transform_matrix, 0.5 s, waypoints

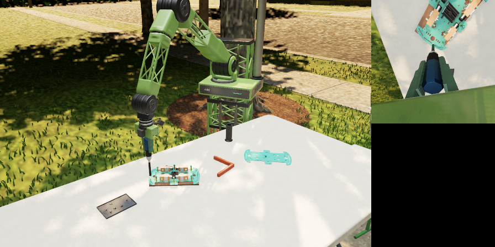R 892 -72 928, 0 0 -100, 22 98 0, 28. Base. Camera 1951 667 1641, -81 -41 -41, -44 90 -2
matrix: -0.976 0.217 0.004 0.892 0.217 0.976 -0.002 -0.072 -0.005 -0.001 -1.000 0.928; gripper: 0.028
base: 0.000 0.000 0.000

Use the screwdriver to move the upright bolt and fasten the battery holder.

matrix: -0.976 0.217 0.004 0.871 0.217 0.976 -0.002 -0.042 -0.005 -0.001 -1.000 0.959; gripper: 0.015
